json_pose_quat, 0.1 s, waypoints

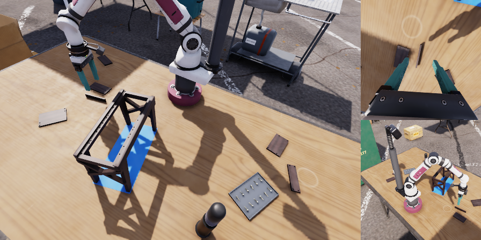R 266 -316 111, -1 1 -100, 94 33 0, 65. Camera 645 293 619, -59 -28 -76, -49 87 7
{"arm": {"position": [0.266, -0.316, 0.111], "rotation": [0.006, -0.579, -0.815, -0.002], "gripper": 0.065}}

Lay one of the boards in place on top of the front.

{"arm": {"position": [0.207, -0.368, 0.063], "rotation": [0.000, -0.662, -0.749, 0.002]}}
